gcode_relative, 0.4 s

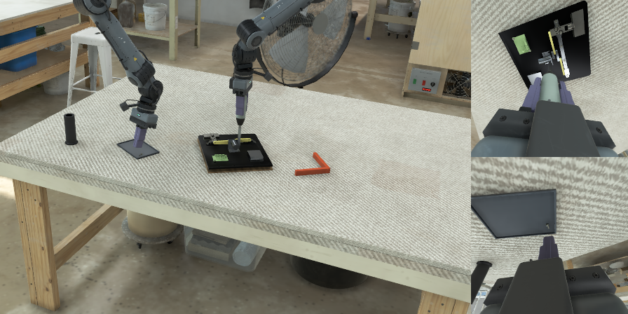R 176 -372 813, 9 -28 -95, 95 31 0, 0. L 306 -25 945, 1 1 -100, -71 70 0, 35. Base. Camera 1857 -953 1663, -77 45 -45, 48 87 6

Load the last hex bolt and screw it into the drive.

T2 G91 G1 X0.2 Y-0.1 Z-2.1 A0.0 B0.0 C0.0 S0.4
